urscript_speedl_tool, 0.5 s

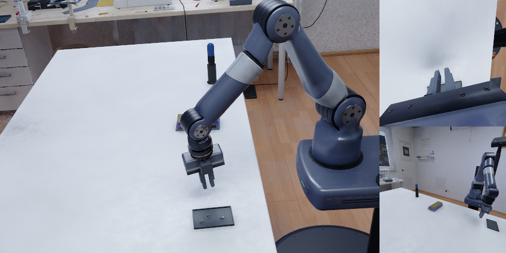R -10 845 1094, 9 99 12, 97 -12 21, 12. Base. Camera 900, -4 51 86, 100 8 0

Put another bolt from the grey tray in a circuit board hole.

speedl(in_tool([-0.140, -0.051, 0.020, 0.20, -0.31, -0.24]), a=5)
rq_move(227)
set_base([0.000, 0.000, 0.000])
